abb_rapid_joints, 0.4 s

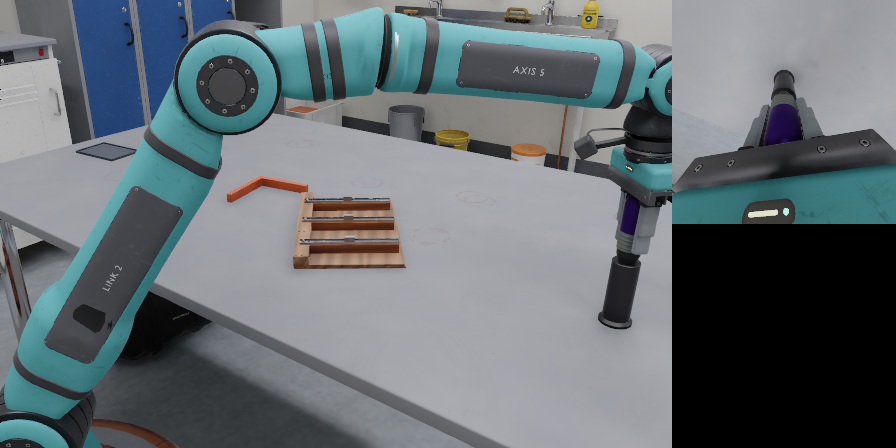R joints 27 28 69 0 83 0, 834 -398 137, 0 0 -100, 46 89 -1, 35. Base. Camera 40 -858 526, 49 77 -41, 84 -54 -1
MoveAbsJ [27.3,27.7,69.0,-0.1,83.1,0.1], vmax, fine, tool0;
g_MoveTo 35.1;
Set_base [0.0,0.0,0.0];

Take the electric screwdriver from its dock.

MoveAbsJ [27.3,28.0,62.4,-0.2,89.4,0.0], vmax, fine, tool0;
g_MoveTo 0.0;
